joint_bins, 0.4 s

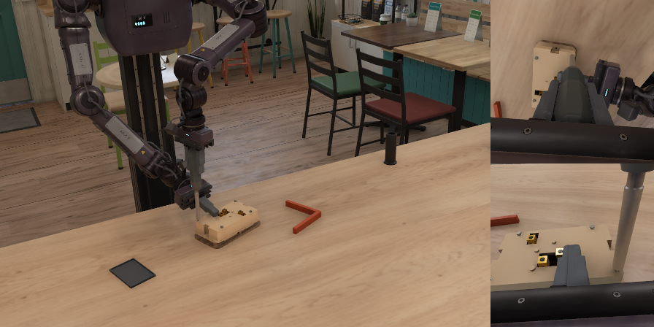R joints 19 7 -93 46 50 -8 -125, 483 23 827, 89 33 -32, 35 -94 0, 0. L joints 77 5 -102 68 -72 -6 -93, 488 -22 986, -1 -4 -100, -91 -41 2, 31. Torso joints 922. Base. Camera 1922 -486 1662, -84 36 -41, 42 91 -5

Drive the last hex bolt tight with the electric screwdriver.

128 128 128 128 128 128 128 1 127 132 128 128 131 130 125 1 128 128 128 128
